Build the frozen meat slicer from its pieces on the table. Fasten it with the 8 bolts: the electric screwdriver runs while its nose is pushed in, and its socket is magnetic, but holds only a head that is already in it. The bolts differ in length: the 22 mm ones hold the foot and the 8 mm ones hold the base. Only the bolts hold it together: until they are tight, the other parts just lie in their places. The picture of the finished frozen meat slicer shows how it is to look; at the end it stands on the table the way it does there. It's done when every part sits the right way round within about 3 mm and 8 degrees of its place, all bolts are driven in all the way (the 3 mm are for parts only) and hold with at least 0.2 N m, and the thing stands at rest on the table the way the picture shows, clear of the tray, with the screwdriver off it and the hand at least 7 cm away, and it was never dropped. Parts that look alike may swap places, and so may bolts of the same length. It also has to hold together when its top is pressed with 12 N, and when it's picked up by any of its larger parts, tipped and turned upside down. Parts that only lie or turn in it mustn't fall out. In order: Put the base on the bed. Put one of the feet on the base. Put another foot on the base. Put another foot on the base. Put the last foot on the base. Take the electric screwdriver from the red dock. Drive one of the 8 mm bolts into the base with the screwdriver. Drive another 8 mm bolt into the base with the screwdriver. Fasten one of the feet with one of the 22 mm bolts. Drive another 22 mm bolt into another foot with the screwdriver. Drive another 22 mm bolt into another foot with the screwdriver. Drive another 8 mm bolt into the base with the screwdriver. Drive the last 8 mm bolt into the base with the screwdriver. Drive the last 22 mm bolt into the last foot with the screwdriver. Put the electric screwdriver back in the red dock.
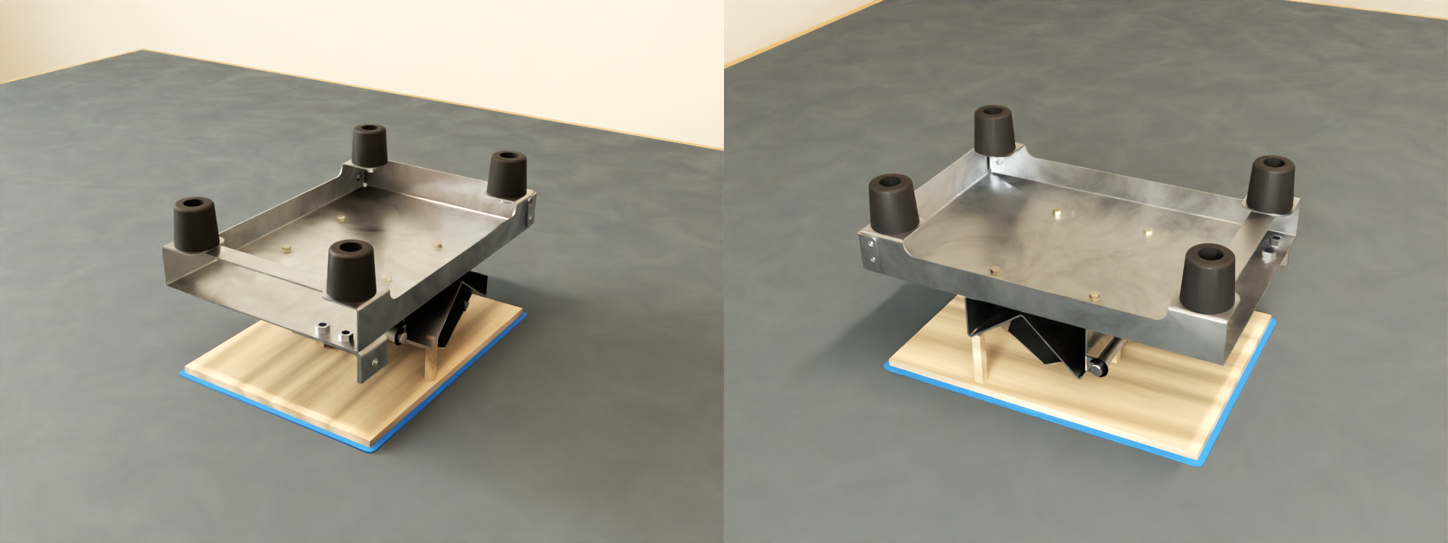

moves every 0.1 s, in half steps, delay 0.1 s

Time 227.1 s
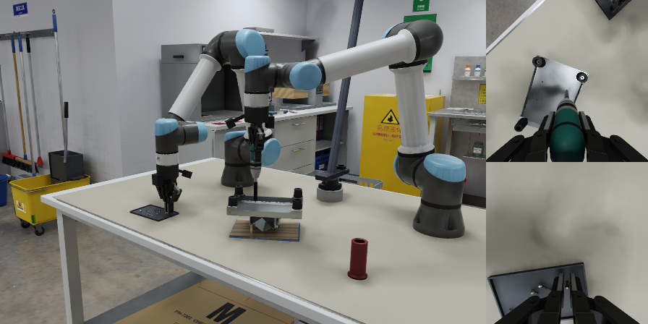C513 R437624603500600500571500429008 L512573577500600501480499598035

R500502500 L500504500
R500502500
R500504500 L500502500
L500502500
R500504500 L500502500
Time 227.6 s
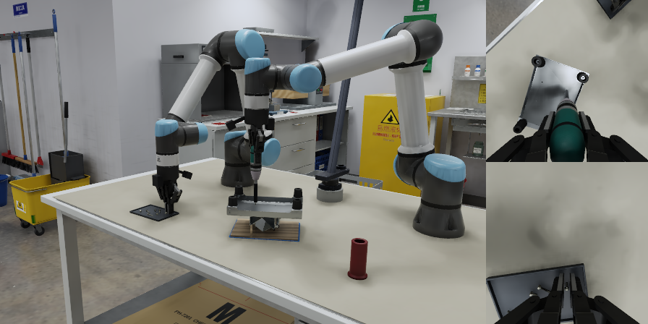C513 R437624603500600500571500429008 L512574577500600501480499598035

L500502500
L500504500
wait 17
L500502500
L500494500
L500484500
hold
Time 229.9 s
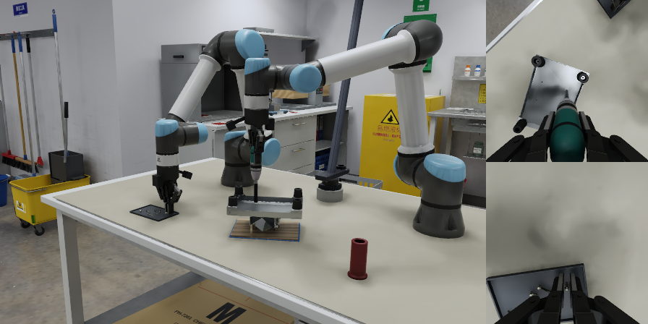C513 R437624603500600500571500429008 L512574577500600501480499598035

L498498500
L500506500
L500506500
hold
L500502500
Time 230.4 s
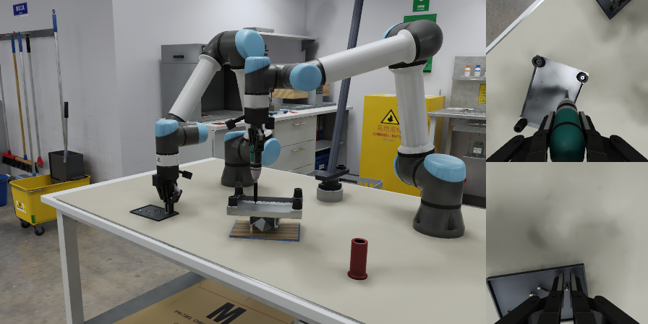C513 R437624603500600500571500429008 L512573577500600501480499598035

hold
L500502500
L500502500
L500502500
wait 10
L500502502
L501502504
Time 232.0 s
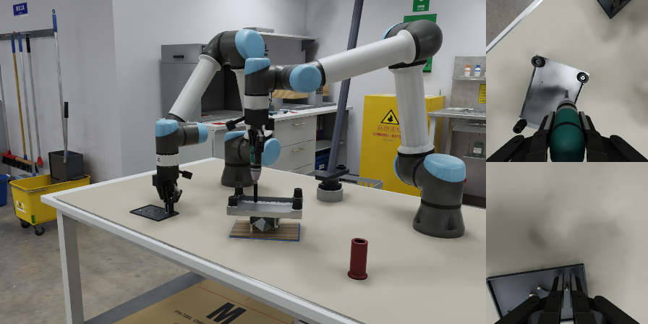C513 R437624603500600500571500429008 L512574577500600501480499598035

L503502504
hold
L502498500
L502496498
L501498496
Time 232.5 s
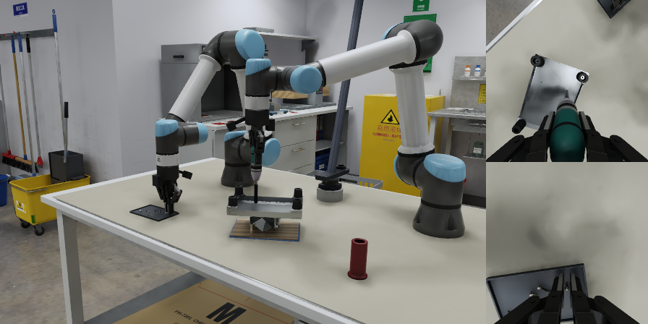C513 R437624603500600500571500429008 L512574577499600501480499598035

L499498496
L497498496500500498500
L496498499
L496498501
L498498502
